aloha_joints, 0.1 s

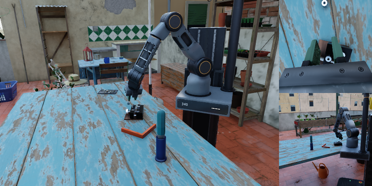R joints 47 31 119 -54 43 -46, 253 -361 859, -40 -39 -83, -68 73 -2, 29. Torso joints 472. Base. Camera 1260 194 1277, -85 -42 -32, -44 90 -3
[0.826, 0.537, 2.072, -0.935, 0.751, -0.797, 0.31, 0.472, 0.000, 0.000, 0.000]

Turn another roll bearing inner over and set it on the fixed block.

[0.940, 0.510, 2.065, -0.740, 0.629, -1.051, 0.31, 0.472, 0.000, 0.000, 0.000]
